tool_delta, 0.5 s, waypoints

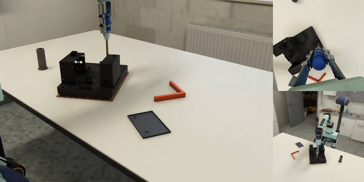R -139 292 1312, 0 100 0, 41 0 91, 36. Base. Camera 514, 0 42 91, 100 0 0

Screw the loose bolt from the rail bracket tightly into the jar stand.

R507489490501500583465 B500500500
